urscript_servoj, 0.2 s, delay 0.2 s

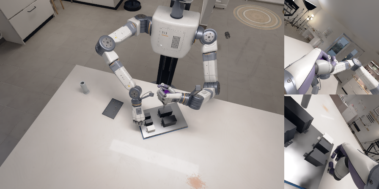R joints 96 23 -127 90 50 -32 63, 617 -54 800, 8 -7 -99, 83 56 2, 4, tips 17 33 107, 18 61 108, 6 43 74, -10 40 66, -21 39 60. L joints 35 24 -23 99 115 -55 26, 513 14 1093, -49 -87 3, -86 47 -18, 0, tips 38 -65 101, 20 -36 72, 5 -35 73, -9 -31 71, -24 -34 71. Torso joints 649. Base. Camera 1045 81 1784, -54 -16 -83, -30 95 2
servoj([1.6757, 0.3940, -2.2104, 1.5790, 0.8729, -0.5573, 1.1004]) # right
rq_move(244) # right
set_thumb([0.017, 0.033, 0.107]) # right
set_index([0.018, 0.061, 0.108]) # right
set_middle([0.006, 0.043, 0.074]) # right
set_ring([-0.010, 0.040, 0.066]) # right
set_little([-0.021, 0.039, 0.060]) # right
servoj([0.6115, 0.4177, -0.3938, 1.7310, 2.0028, -0.9630, 0.4480]) # left
rq_move(255) # left
set_thumb([0.038, -0.065, 0.101]) # left
set_index([0.020, -0.036, 0.072]) # left
set_middle([0.005, -0.035, 0.073]) # left
set_ring([-0.009, -0.031, 0.071]) # left
set_little([-0.024, -0.034, 0.071]) # left
set_torso([0.649])
set_base([0.000, 0.000, 0.0000])

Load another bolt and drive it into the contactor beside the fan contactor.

servoj([1.6391, 0.3918, -2.2011, 1.5647, 0.8324, -0.5585, 1.1175]) # right
rq_move(234) # right
set_thumb([0.017, 0.030, 0.107]) # right
set_index([0.017, 0.063, 0.108]) # right
set_middle([0.006, 0.044, 0.075]) # right
set_ring([-0.010, 0.040, 0.065]) # right
set_little([-0.021, 0.039, 0.059]) # right
servoj([0.6154, 0.4209, -0.3959, 1.7330, 1.9994, -0.9638, 0.4506]) # left
set_thumb([0.034, -0.067, 0.101]) # left
set_index([0.021, -0.042, 0.051]) # left
set_middle([0.005, -0.041, 0.051]) # left
set_ring([-0.010, -0.041, 0.047]) # left
set_little([-0.021, -0.038, 0.045]) # left
set_base([0.000, 0.000, 0.0001])
